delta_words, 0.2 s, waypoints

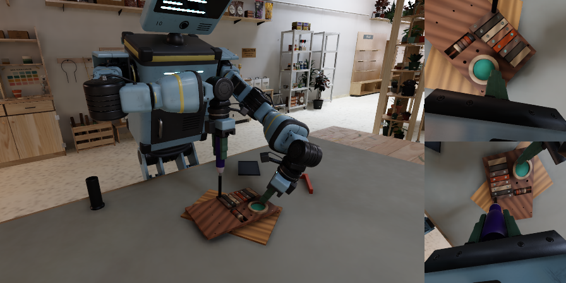R 16 281 725, 0 100 0, 50 0 -86, 34. L 156 428 681, -47 85 25, 47 -1 88, 0. Base. Camera 472, -1 31 95, 100 3 0

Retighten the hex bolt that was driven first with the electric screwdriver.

R right 1 near 1 tipaway 0 close 14 L down 2 tipaway 0 open 1 B500500500
